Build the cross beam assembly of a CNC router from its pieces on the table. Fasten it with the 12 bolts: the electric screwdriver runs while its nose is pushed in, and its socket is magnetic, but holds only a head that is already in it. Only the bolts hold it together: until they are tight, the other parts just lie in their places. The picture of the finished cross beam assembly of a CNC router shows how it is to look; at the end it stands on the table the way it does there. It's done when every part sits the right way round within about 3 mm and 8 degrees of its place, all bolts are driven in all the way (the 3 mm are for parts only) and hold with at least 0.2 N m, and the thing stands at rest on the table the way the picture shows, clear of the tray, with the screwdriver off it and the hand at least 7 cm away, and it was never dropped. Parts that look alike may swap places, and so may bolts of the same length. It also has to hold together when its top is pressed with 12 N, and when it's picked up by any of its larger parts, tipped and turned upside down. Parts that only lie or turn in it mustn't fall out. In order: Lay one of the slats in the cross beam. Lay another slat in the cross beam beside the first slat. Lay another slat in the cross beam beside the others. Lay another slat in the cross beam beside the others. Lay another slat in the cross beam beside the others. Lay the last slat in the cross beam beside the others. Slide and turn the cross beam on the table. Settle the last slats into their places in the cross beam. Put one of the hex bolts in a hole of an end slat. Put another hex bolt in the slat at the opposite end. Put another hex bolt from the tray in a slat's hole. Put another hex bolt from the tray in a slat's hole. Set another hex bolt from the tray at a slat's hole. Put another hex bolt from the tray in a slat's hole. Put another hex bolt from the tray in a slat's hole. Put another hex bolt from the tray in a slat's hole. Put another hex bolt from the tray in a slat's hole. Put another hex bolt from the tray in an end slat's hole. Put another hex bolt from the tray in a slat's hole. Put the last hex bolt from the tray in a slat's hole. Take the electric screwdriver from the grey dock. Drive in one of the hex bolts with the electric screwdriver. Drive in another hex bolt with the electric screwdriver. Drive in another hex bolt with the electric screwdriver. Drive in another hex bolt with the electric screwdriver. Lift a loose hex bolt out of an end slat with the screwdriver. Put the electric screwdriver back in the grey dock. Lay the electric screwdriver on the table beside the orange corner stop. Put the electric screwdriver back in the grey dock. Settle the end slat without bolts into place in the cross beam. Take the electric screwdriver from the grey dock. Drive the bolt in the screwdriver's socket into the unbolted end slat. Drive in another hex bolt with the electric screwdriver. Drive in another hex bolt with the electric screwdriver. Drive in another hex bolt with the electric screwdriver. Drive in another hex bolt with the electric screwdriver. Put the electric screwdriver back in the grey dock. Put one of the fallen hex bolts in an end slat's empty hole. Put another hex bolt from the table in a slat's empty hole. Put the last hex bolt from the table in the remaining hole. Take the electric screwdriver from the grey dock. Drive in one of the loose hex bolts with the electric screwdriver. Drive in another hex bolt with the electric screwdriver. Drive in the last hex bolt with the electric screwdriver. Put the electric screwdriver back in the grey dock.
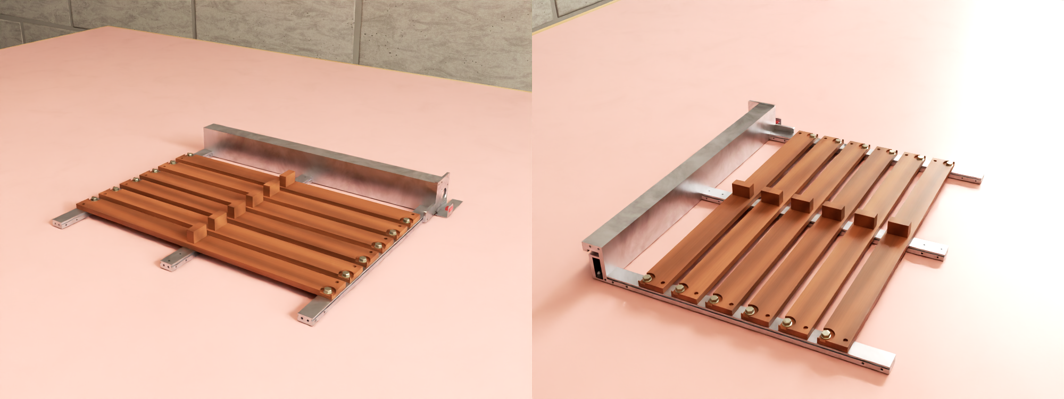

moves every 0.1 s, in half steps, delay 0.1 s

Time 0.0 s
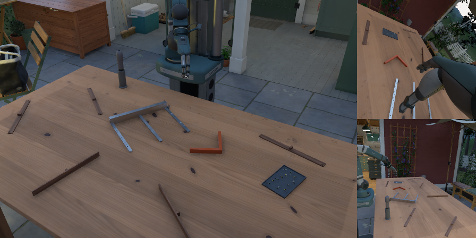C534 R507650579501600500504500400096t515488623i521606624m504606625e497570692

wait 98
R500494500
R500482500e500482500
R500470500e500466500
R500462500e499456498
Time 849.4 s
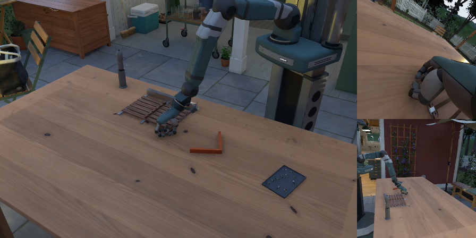C534 R485717545500598482403496476004t517533606i518561608m506544574e546587582

hold
Rt500504500i500494499
Ri501494500
Rt500501500i501495500
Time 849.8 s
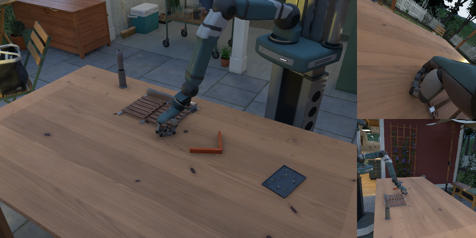C534 R485717545500598482403496476000t518537606i519555608m507544574e546587582

Rt500501500
Rt500502500
Rt500504500
Rt500499500i500499499
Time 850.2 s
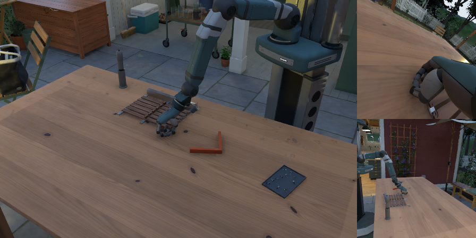C534 R485717545500598482403496476000t518538606i519552608m507544574e546587582

Rt500501499i500497498
Rt501503498i501495497m500500497
Rt501505497i501494496
Ri501494497m500500497
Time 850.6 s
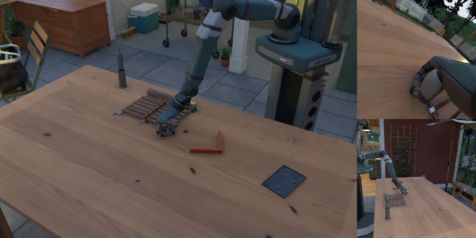C534 R485717545500598482403496476000t518538606i519551608m507544572e546587582

R500500500m500500497
Rm500500497
Rm500500497
Rm500500497
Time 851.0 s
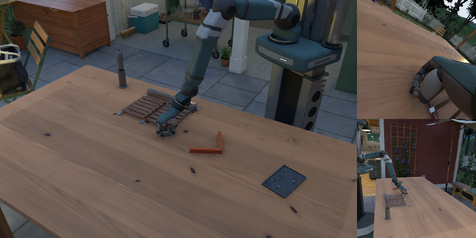C534 R485717545500598482403496476000t518538606i519551608m507544568e546587582

Rm500500497
Rm500500497
Rm500500497
Rm500501498
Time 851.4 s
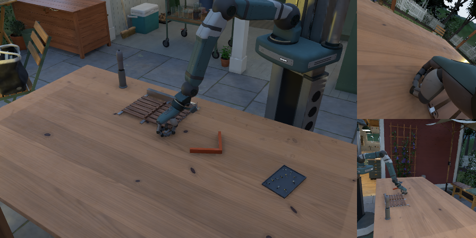C534 R485717545500598482403496476000t518538606i519551608m507544565e546587582

R501498502
R503494501m500501499
R502488499
R500486500
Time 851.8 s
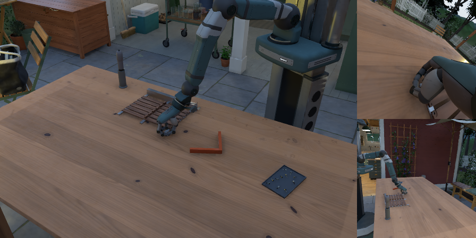C534 R485716545500598482403496476000t518538606i519550608m507545563e546586582

R500486500
R500488500
Rt500506497
hold
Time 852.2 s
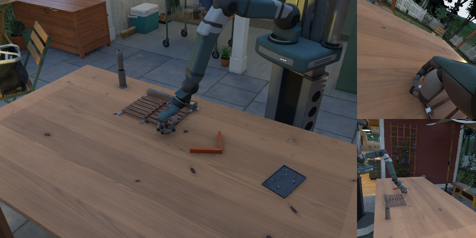C534 R485713545500598482403496476000t518538606i519550608m507545563e546584582

hold
hold
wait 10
R499488503499502498500
R499470507497504499500
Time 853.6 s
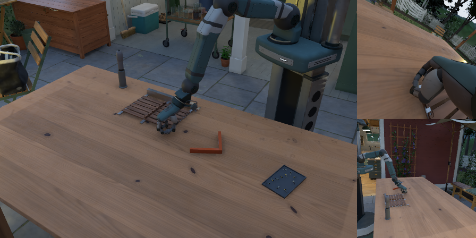C534 R485713545501598482403496476000t518538606i519550608m507545563e547583583

R499466528495510498500
R500474555494518497500
R500486564494522497500
R503498560494520497500
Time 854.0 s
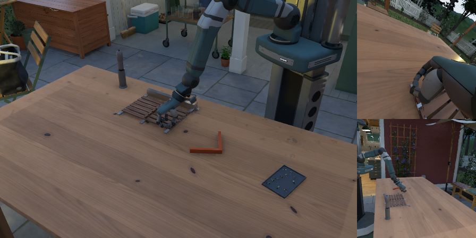C534 R485707551500598479401497484000t518538606i519550608m507545563e547578586

R502508546496514497500
R501514531
R501512520500502500500
hold
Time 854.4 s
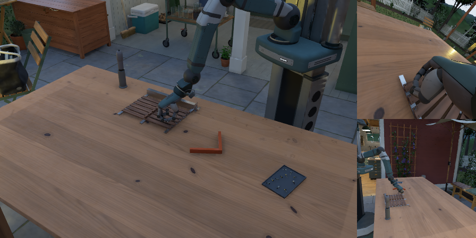C534 R486708561499597476400498494000t518538606i519550608m507545563e545577591

R499500503500500500500
R500500500
hold
hold
hold
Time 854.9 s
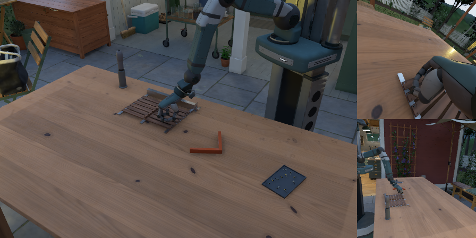C534 R486709562499597476400498495000t518538606i519550608m507545563e545577591

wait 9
R501502497
R503506485500496500500
R506510474500494500500
R506516478
R506518490
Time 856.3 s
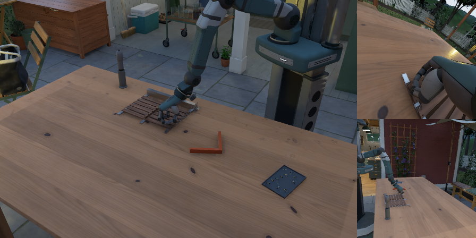C534 R487710559500597476400498492000t518538606i519550608m507545563e545578590

R503512496
R501506497
R502504499
hold
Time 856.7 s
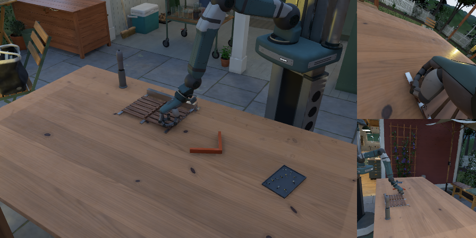C534 R487713558500597475400498492000t518538606i519550608m507545563e545581588

hold
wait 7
Rt500504497i501496497
Rt500502499i500498499
Rt500499500i500501500
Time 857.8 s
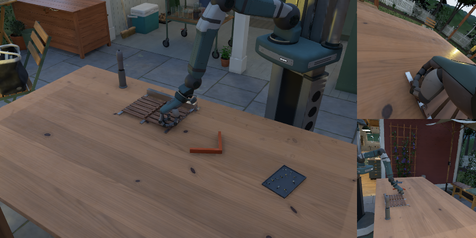C534 R487713558500597475400498492000t518538606i519550608m507545563e545581588

Rt500497500i500503500
Rt500495500i499505500
Rt500497500i499507500m500499503
Rt500500501m500499507
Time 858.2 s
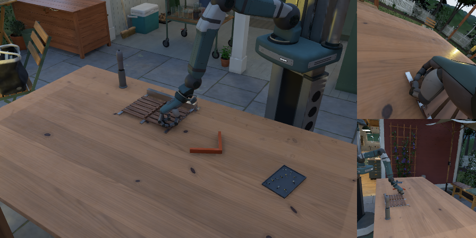C534 R487713558500597475400498492001t518534606i519556608m507545563e545581588

Rm500498507
Rt500501500m499499507
Rm499500505
Rm500500502
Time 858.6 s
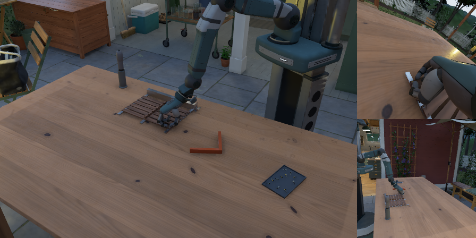C534 R487713558500597475400498492000t518535606i518559608m506543572e545581588

Rm500501502
hold
R500496500
R500492500
R501490502
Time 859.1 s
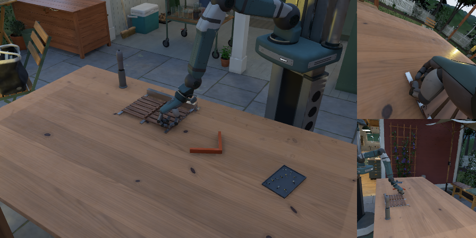C534 R487712558500597475400498492001t517535606i518559608m506544574e545581589

R502492504t500504500i500495500
R499494512i501495500
R499498519500504500500i501495500
R498502522t500502500i501495499
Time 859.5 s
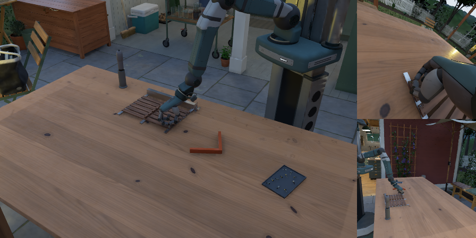C534 R487711560500597475400498493000t518539606i519554608m506544574e545579590

R499506519500504500500t500503500
R499506512t500503500
Rt500499500i500499500
Rt500501499i500497499m500500499
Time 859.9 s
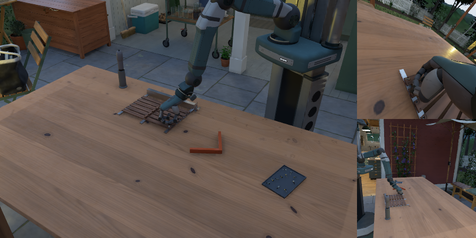C534 R487712563499597475400498495000t517539607i519552608m506544574e544579591

Rm500500497
hold
Rm500500497
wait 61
R500502500
R497504499
